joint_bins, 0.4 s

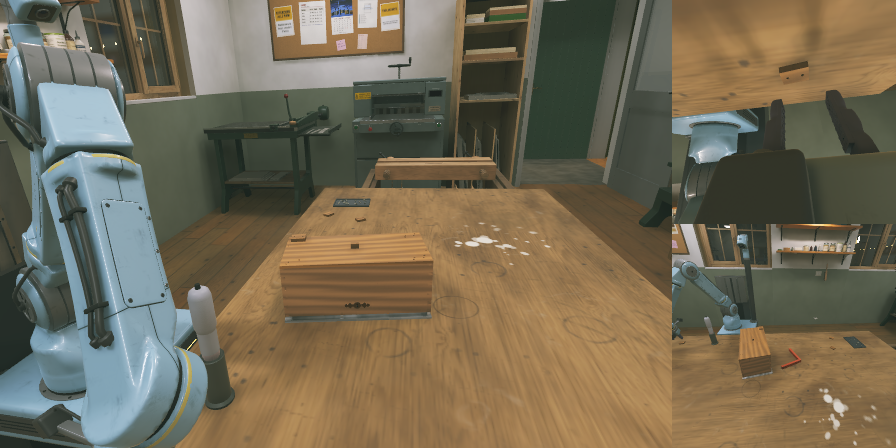R joints 23 33 -15 114 -28 62 -53, 357 -271 57, -43 -5 -90, 12 -99 0, 42. Torso joints 404. Base. Camera 664 -480 479, -20 91 -35, 98 19 -5

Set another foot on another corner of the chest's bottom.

129 132 128 136 131 113 134 148 128 128 128 128
